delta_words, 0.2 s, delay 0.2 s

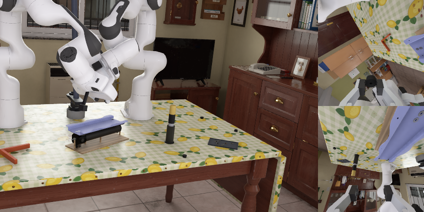R -203 450 1633, 40 73 55, -84 6 53, 46. L -300 378 1757, -78 50 -38, 60 76 -23, 19. Camera 699, 2 27 96, 100 -9 0

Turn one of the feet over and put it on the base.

R left 16 down 2 away 23 tipaway 17 cw 19 tipright 3 close 12 L right 47 near 29 tipaway 16 ccw 10 tipleft 19 close 18
